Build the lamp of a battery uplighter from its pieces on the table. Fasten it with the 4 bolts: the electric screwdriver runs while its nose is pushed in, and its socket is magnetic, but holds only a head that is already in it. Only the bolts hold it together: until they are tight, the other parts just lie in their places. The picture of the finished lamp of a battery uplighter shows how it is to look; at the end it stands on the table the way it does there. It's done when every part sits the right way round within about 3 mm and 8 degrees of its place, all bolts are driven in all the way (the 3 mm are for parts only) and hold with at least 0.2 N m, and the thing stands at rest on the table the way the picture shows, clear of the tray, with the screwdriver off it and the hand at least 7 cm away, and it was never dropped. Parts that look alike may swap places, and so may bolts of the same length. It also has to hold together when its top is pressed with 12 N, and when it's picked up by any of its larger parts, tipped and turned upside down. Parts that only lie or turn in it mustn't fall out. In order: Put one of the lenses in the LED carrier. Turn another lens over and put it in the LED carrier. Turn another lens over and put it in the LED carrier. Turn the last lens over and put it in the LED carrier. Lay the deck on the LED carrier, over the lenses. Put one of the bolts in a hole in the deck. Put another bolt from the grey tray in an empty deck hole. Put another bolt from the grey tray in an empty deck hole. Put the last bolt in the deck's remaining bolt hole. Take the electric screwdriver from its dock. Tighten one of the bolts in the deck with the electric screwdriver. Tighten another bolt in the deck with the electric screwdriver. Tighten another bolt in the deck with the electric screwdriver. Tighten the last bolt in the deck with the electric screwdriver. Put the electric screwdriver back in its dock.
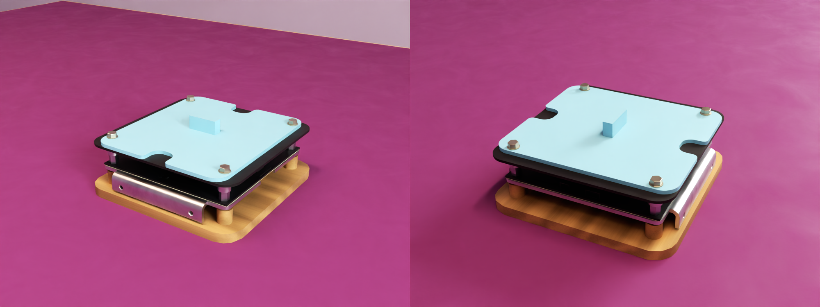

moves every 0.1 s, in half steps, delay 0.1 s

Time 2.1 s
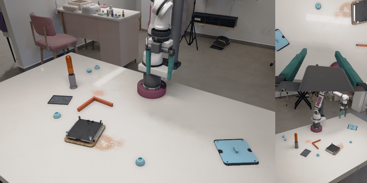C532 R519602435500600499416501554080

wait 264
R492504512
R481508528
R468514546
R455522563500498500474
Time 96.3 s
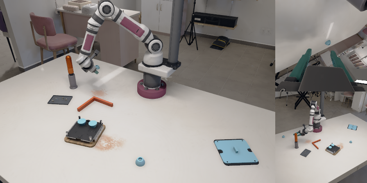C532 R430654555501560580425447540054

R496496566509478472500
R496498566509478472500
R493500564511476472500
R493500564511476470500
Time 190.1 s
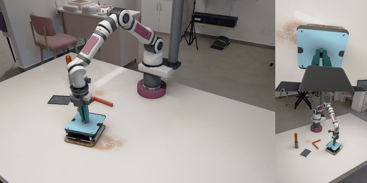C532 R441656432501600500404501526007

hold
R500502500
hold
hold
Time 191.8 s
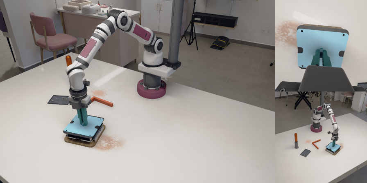C532 R440660432501600499404501527007

hold
hold
hold
hold
hold
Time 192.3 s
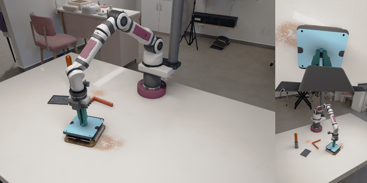C532 R440660431501600499404501527007

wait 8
R500504500
R500504498
hold
R501504496
R504504497
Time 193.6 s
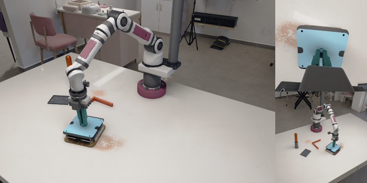C532 R440660431501600499404501527007

R504504501
R505504503
R505504503
R503502504
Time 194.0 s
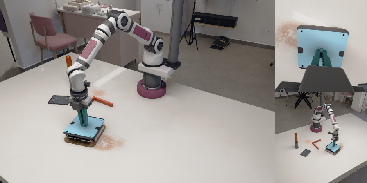C532 R440660431500600499404501527007

R501502506
R499502506
hold
R497502505
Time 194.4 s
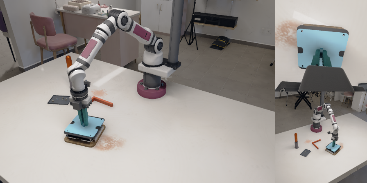C532 R440660432500600499404501527007

hold
R496502501
R494502501
R494502499
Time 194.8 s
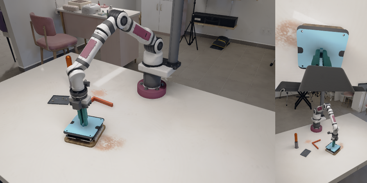C532 R440660432500600499404501527007

hold
R495502497500500502500
R497502494
R499502496
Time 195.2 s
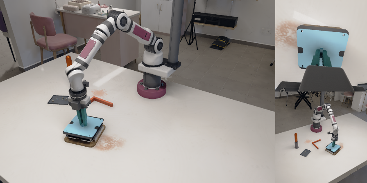C532 R439660432501600499404501527007

R501502496
R504502497
hold
R502502502
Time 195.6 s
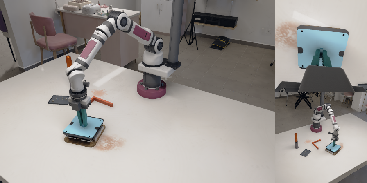C532 R440660431500600499404500527007

R501502504
R501502504
hold
hold
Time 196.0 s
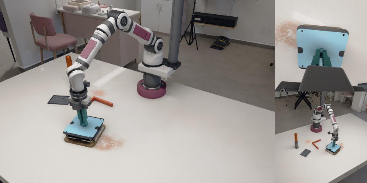C532 R440660432500600499404500527007

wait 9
R500502500500500500514
R500502500500500500513
hold
hold
hold
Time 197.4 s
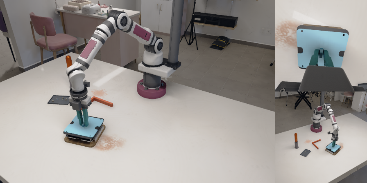C532 R440661432500600499404500527020

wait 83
R500488500
R500470502
R492460514504500499500
R481460530508498499504
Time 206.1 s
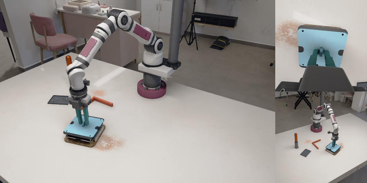C532 R440658432500600499404500527020

R469466552516494497500
R457474577526490497500
R447482591532488496497
R442488596536488496500
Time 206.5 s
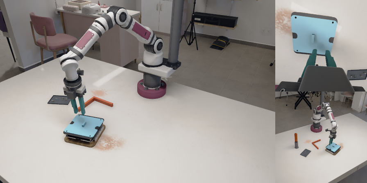C532 R433650443501599510403499523024

R442494598538488497500
R442498598538486497500
R440500596538486497500
R438502597538488497500
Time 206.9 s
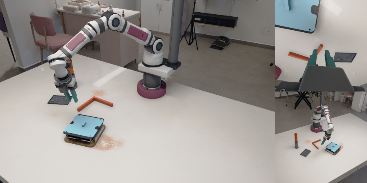C532 R421648464502594535401498513021

R438508597538486497500
R442518596538486497500
R447532589536486498500
R455544577534486498500
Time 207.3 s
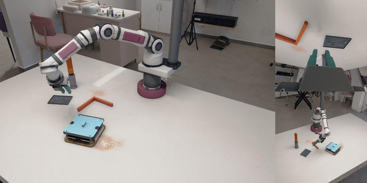C532 R408650484501581559400498503021

R466554559530488499500
R477562539522492500500
R487558519514494501500
R495546507506496501500
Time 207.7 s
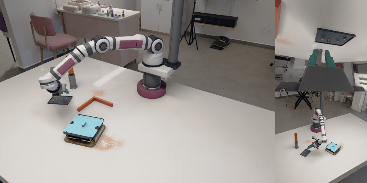C532 R400661497497567574400501496021

R498530502
R498514500
hold
hold
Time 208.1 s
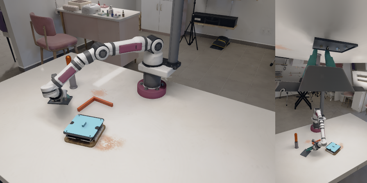C532 R399668499496565576400501494021

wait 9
R500500500500500500492
R502504500
R502512498
R502514498
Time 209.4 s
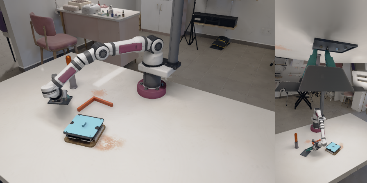C532 R400668498496565576400500494021

R502514498
R500508498
hold
hold
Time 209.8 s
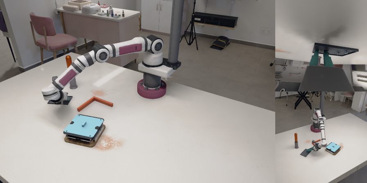C532 R400671498496565576400500494013

R500500500500500500487
hold
hold
hold
hold
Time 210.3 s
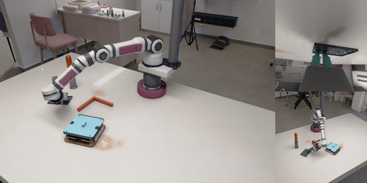C532 R400671498496565576400500494008

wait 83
R500492500
R500474498
R498456488493498497500
R495444472483496495500
R493446459474494492500
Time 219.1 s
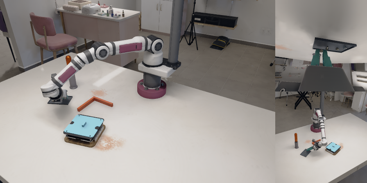C532 R400666497496566575400501493008

R490458447468492492500
R489470439466492490500
R490480435464492490500
R492486432464492490500
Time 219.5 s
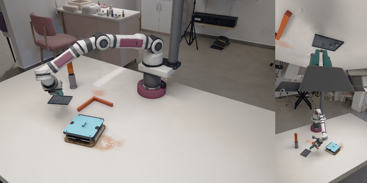C532 R398656486497581558401505487008

R493488428464490490500
R497494427464490490500
R501498425462492491500
R507502426462492491500
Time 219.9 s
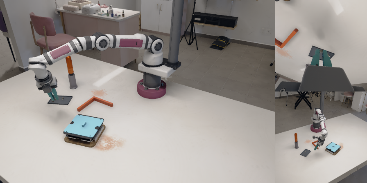C532 R397653471500594535403508478008

R511502427462490491500
R518500430462490491500
R524500431464492490500
R530502430464492490500
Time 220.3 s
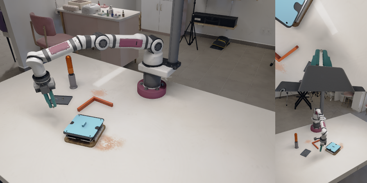C532 R400653455505599509405508469008

R534502431462492491500
R541500434462492491500
R544500437462492491500
R546500439464492490500
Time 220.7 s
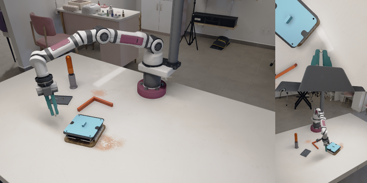C532 R407653441512598483408505462008

R550500440463492488500
R551500446470492489500
R547502455479494494500
R537510467
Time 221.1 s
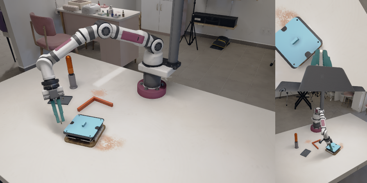C532 R418653428521590461411501455008

R519520482496500499500
R505520495498500498500
R500512500
hold
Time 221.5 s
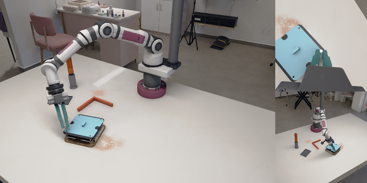C532 R423656423523587456411500454008

hold
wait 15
R500502500
R500506500
R500508502
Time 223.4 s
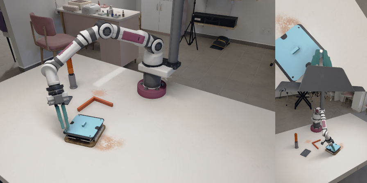C532 R423657424523587456411500454008

R500506502
R500504500
hold
hold
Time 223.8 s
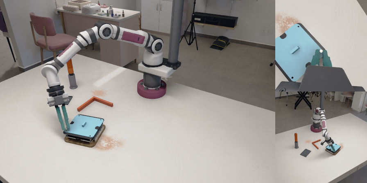C532 R423658424523587456411500454008

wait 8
R500506500
R500510500
hold
hold
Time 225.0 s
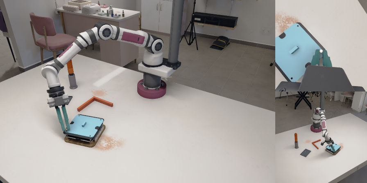C532 R423660424523587456411500454008

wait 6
R500500500500500500514
R500500500500500500509
hold
hold
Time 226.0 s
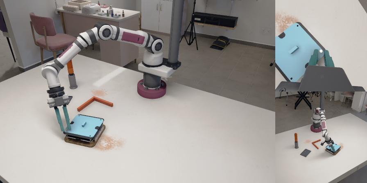C532 R423660424523587456411500454022

hold
hold
R500500500500500500505
hold
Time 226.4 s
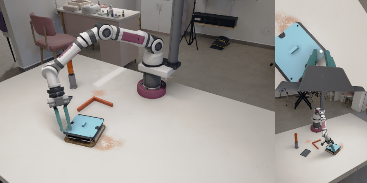C532 R423660424523587456411500454017

hold
hold
hold
hold
